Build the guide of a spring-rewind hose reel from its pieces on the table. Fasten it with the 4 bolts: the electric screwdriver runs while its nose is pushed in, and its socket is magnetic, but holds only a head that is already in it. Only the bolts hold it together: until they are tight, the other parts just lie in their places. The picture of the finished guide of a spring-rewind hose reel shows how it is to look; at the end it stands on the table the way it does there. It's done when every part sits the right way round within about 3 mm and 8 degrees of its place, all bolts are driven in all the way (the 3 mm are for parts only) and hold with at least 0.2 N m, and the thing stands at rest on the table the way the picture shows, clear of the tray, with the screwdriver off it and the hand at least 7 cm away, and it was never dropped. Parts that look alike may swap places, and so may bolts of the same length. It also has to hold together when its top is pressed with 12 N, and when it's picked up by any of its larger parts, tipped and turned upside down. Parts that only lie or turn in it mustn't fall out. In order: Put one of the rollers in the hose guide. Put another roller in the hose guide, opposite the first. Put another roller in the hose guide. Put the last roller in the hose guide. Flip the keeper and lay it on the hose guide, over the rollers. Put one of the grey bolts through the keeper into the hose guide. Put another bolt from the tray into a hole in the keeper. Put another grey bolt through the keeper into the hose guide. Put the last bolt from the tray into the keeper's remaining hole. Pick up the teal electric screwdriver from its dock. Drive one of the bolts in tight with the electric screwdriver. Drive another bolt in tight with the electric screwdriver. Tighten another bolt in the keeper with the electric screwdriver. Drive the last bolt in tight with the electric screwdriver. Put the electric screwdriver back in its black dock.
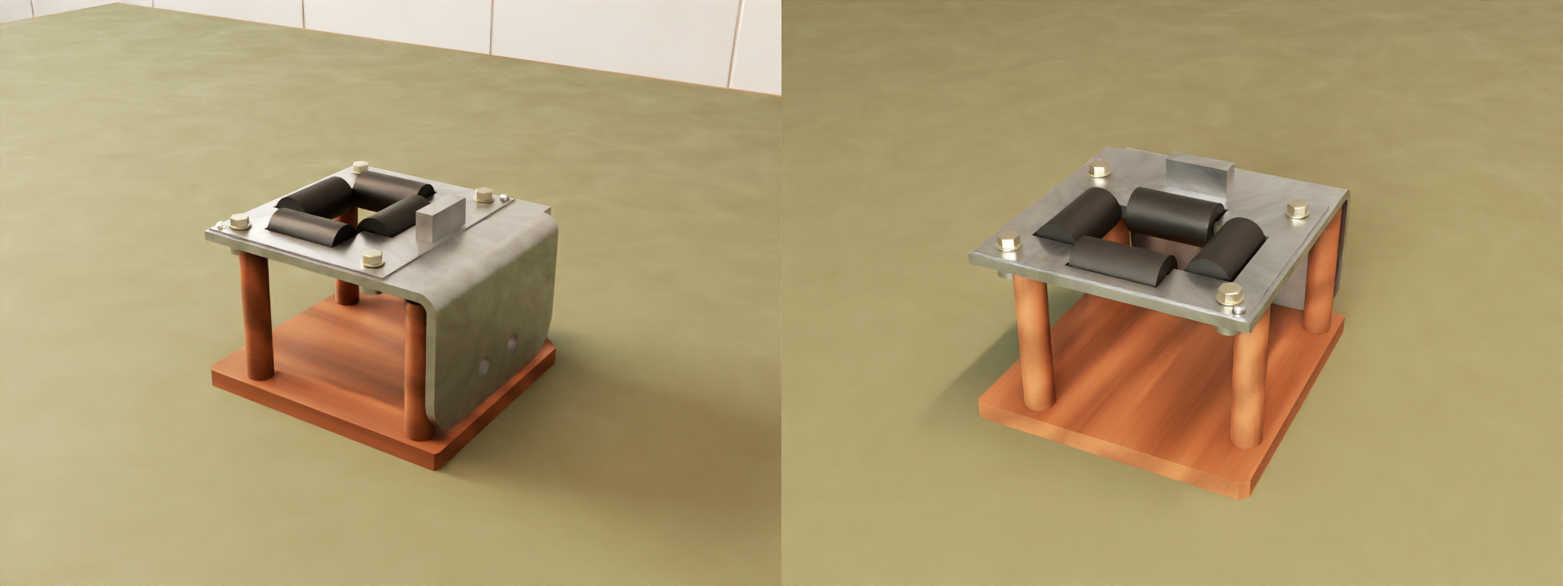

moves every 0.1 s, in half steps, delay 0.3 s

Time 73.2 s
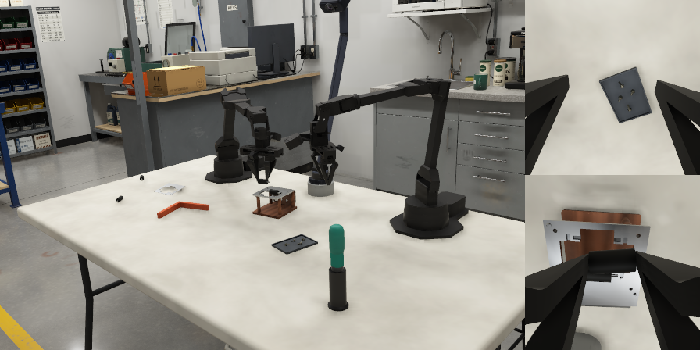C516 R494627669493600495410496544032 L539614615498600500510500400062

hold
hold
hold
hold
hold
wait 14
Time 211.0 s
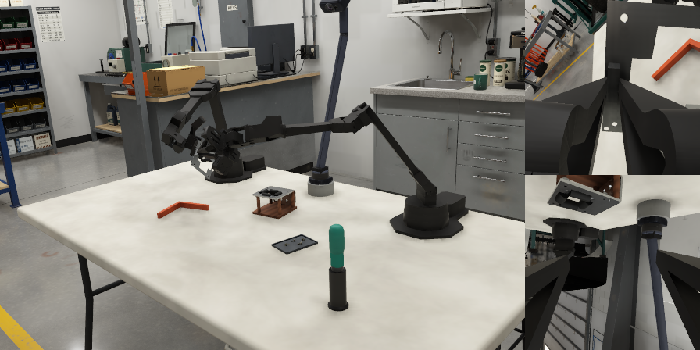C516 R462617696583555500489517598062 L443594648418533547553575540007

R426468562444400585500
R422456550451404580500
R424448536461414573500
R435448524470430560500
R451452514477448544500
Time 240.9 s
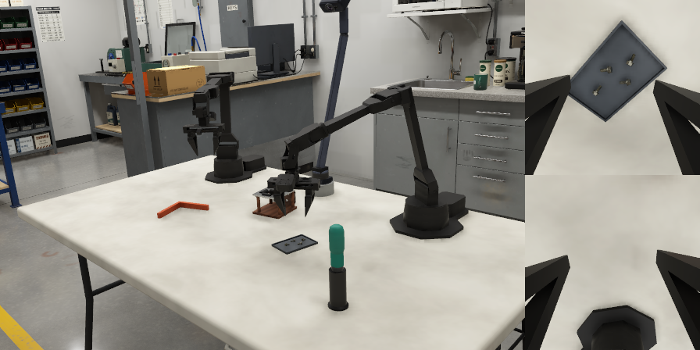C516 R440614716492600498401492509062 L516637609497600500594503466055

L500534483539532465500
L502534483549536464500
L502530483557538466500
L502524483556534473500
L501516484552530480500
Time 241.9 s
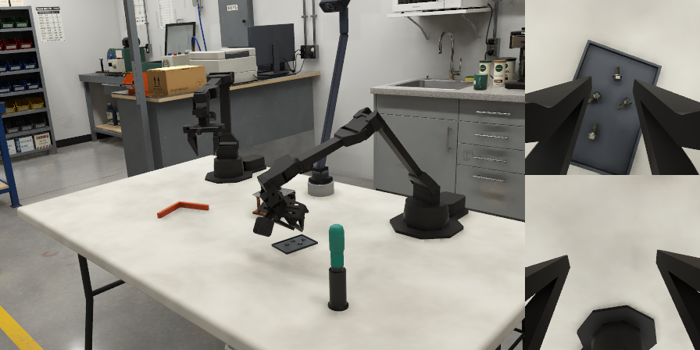C516 R440614716492600498401492509062 L517649605538584539573499432030

L494490497
hold
hold
hold
hold
hold
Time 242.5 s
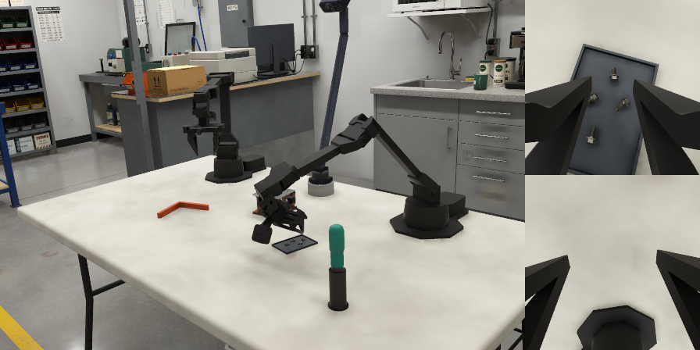C516 R440613716492600498401492509062 L518649604542579544570503429030

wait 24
L496490499499500504485
L499484504499500507500
L500480511497500511500
L507488518
L510496524
L510508521499502507500
L510522515500502503500
L506516508
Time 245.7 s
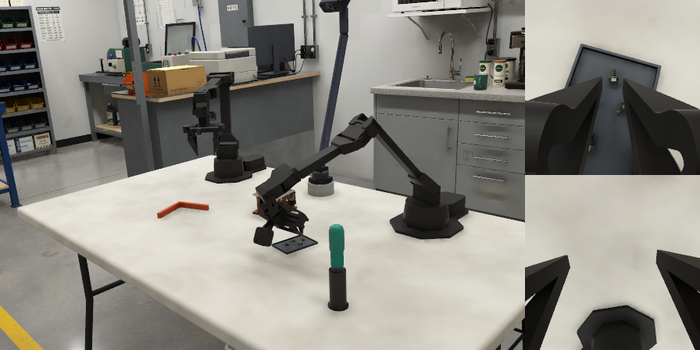C516 R440613716492600498401492509062 L519652605542579545571502429015

L504510504
hold
L499500501500500500500
L499500501500500500485
hold
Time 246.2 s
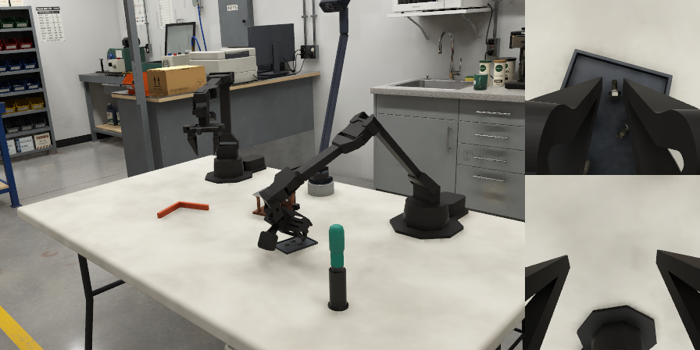C516 R440613716492600498401492509062 L521656608541579544570503429015

hold
hold
hold
hold
hold
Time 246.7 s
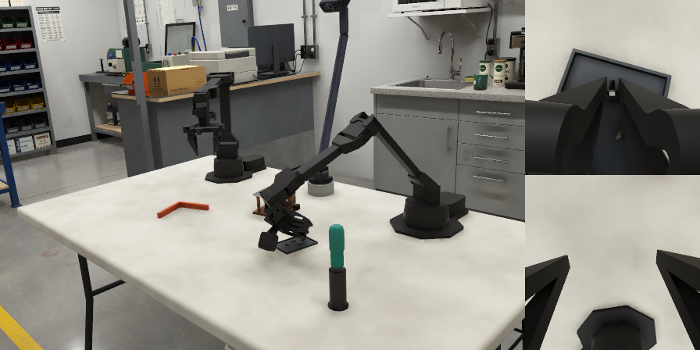C516 R440613716492600498401492509062 L521656607542579544570503429008

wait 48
L494488503499500504500
L489464503497500509500
L483440503495500511500
L480420503493502513500
L478394506490504516500
L476372508486506517500
L473356513481510520500
L469348520474512525500
L460354533465516533500
L449368548457520542500
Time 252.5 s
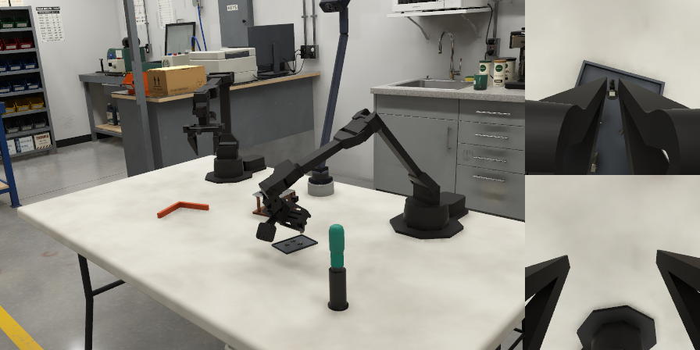C516 R440613716492600498401492509062 L520649608541581542570501428008

L436388564452526551500
L424408579449532559500
L417424592451536566500
L412432604456538572500
L416438614463540576500
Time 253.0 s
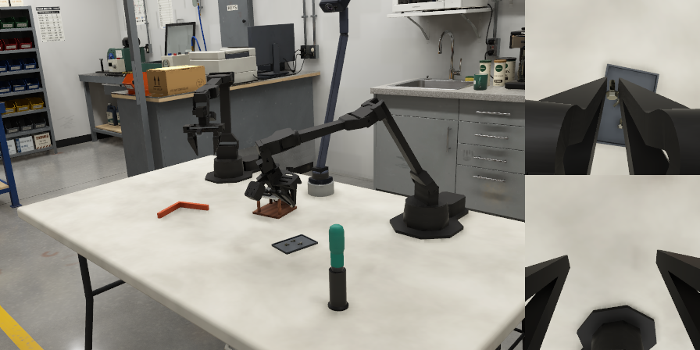C516 R440613716492600498401492509062 L513630615532593518562494422008

L425446625471542574500
L432450634479542571500
L442454641485542568500
L452456643492542564500
L464458642496544562500
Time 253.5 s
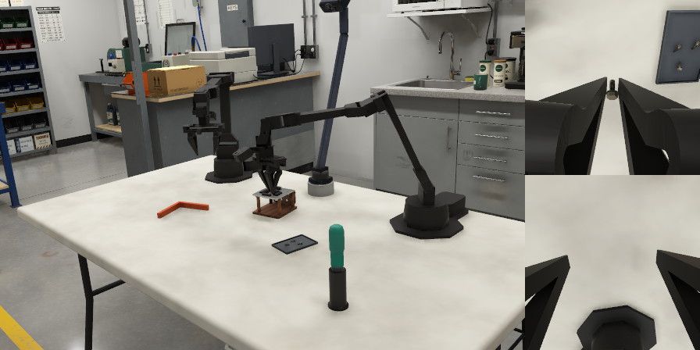C516 R440613716492600498401492509062 L497625634493599486544491410008

L475474634500542555500
L486506622502538544500
L495526603502532532500
L499530579503524523500
L501530554502516516500
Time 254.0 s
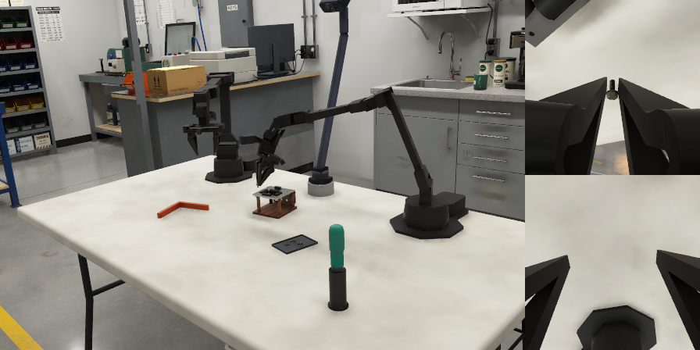C516 R440613716492600498401492509062 L488626658458589485522494403008

L499526530
L499516516
hold
L499500504501502501500
hold
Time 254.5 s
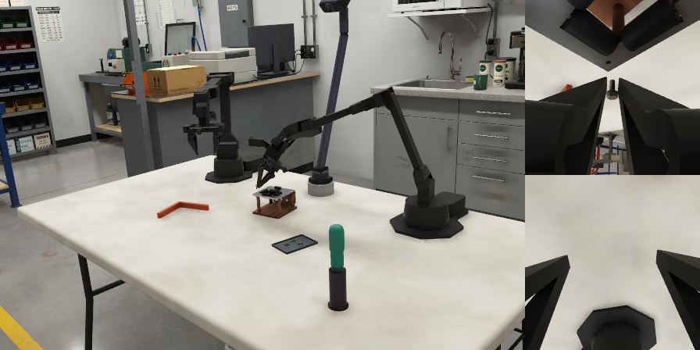C516 R440613716492600498401492509062 L488632674441581495506498400008

hold
hold
hold
hold
hold
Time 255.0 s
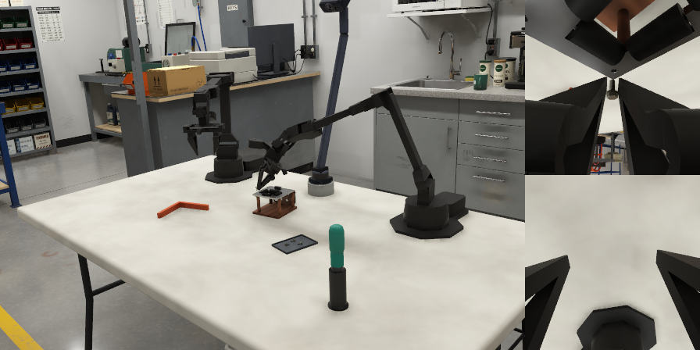C516 R440613716492600498401492509062 L488634675440580496505498400008

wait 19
L496492502
L493490502500500503500
L492492500500498503500
L490494499499498501500
L489496497
L491500497
L493502499
L494502500
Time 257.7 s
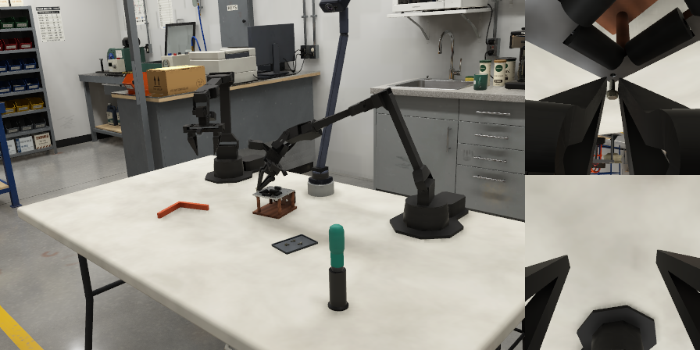C516 R440613716492600498401492509062 L488635675441580495505497400008

L496504502
L497504500
hold
hold
hold
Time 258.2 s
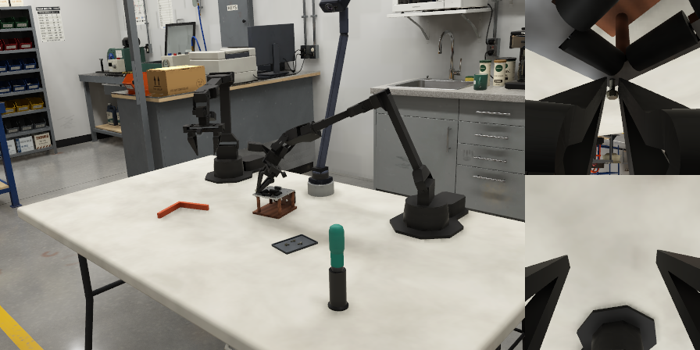C516 R440613716492600498401492509062 L487637675441580494506497400008

hold
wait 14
L496490502501500501514
L493476502503500506500
L494470506503500506496
L495470509
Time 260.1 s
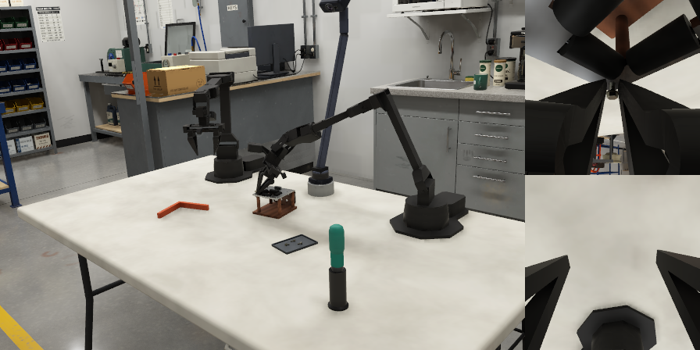C516 R440613716492600497401492509062 L487638675441580494506497400008

hold
L493470507
L493470507504502507504
hold
L493460507
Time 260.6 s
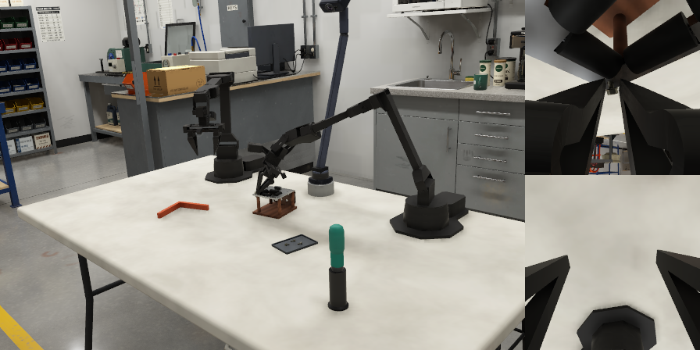C516 R440613716492600497401492509062 L487638675441580494506497400010

L493444507504500510500
L493430507
L493418507506500511500
L491410497504498510516
L490402482504494507500
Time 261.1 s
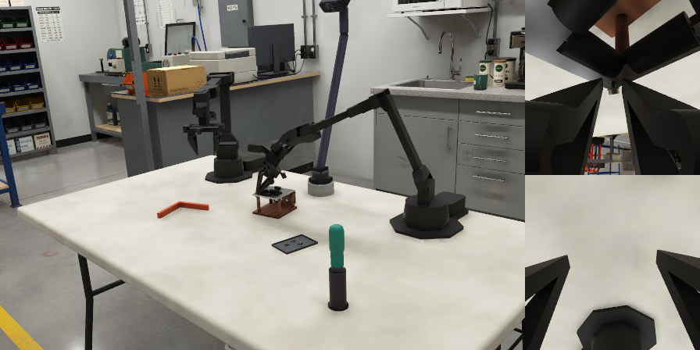C516 R440613716492600497401492509062 L487638675441580494505497400014

L483410457501486499500
L479432427498476487500
L475446399497468475500
L475456373498460465500
L483474356499458455500
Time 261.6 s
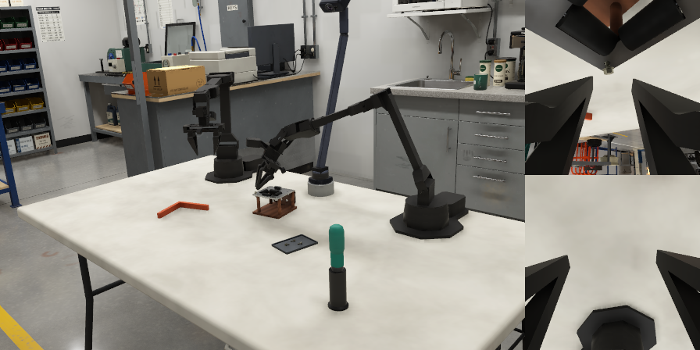C516 R440613716492600497401492509062 L486632673443582492508495400030

L494482347505456449500
L508486347510456443500
L522488350516458440500
L538492353523460439500
L552496362531464438500
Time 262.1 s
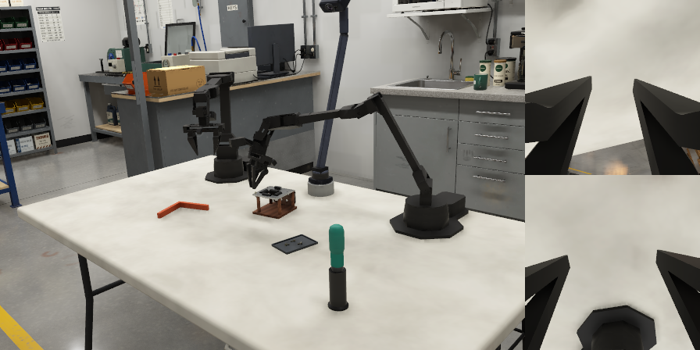C516 R440613716492600497401492509062 L483627653465591480527489404030

L561502370538468440500
L564504378545472444500
L561510390548476449500
L554520403546482458500
L543540417540486467500
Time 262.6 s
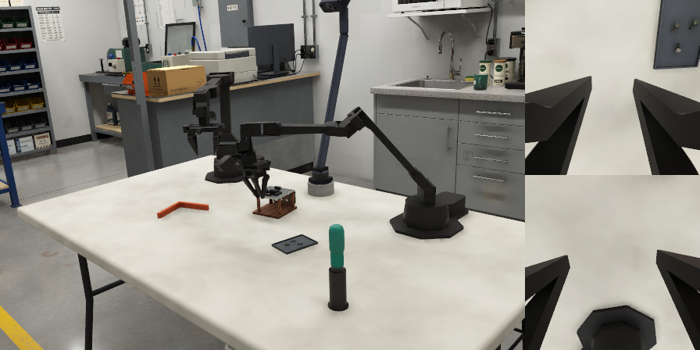C516 R440613716492600497401492509062 L490627625510599488546485412030

L532564431538490475500
L524576443531492482500
L519574454527494487500
L515560467520496491500
L511546477514496494500
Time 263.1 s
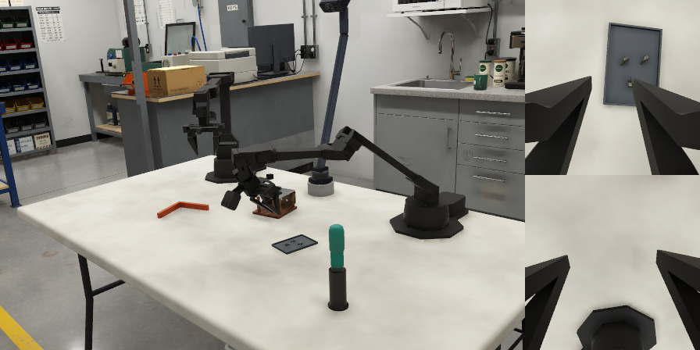C516 R440613716492600497401492509062 L501634605542589520554494416030

L505526486510498498500
L503512491
hold
hold
hold
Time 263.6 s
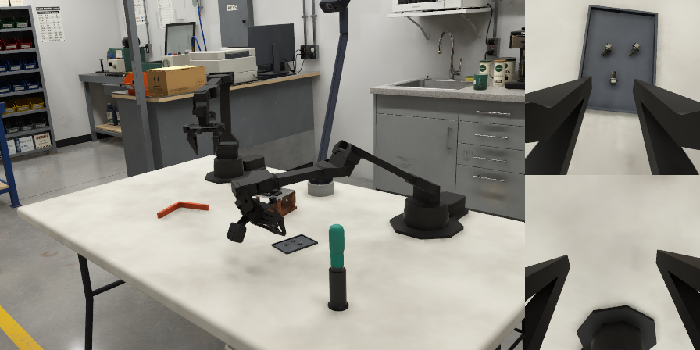C516 R440613716492600497401492509062 L505647598548580534557501418030

hold
hold
hold
hold
hold
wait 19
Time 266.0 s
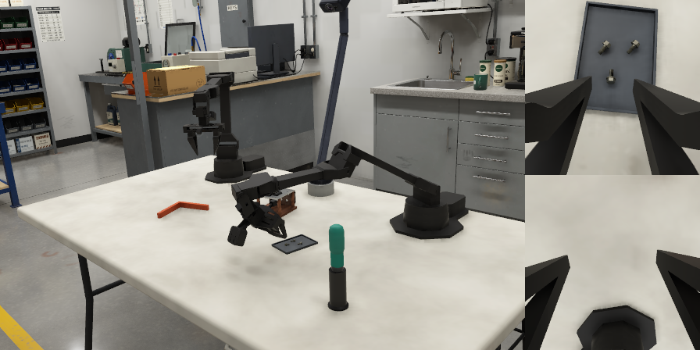C516 R440613716492600497401492509062 L505649597549580536557502418030

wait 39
L499484501499500504485
L499474504497502509500
L503474508496502513500
L507478515
L509488517496502513500
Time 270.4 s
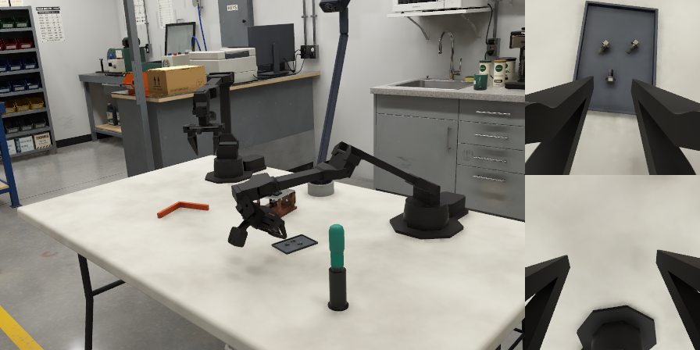C516 R440613716492600497401492509062 L505650597549579536557502418023

L510510515499502504500
L507516510499502501500
L502504504500502503500
L499498501500502503485
hold
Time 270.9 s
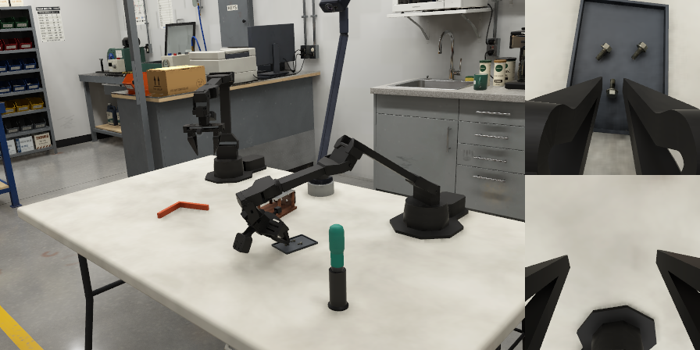C516 R440613716492600497401492509062 L508655600549579536556502417015

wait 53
L494476500497500506500
L487448502496500510500
L485422505496500513500
L482400507496502516500
L476374513495506520500
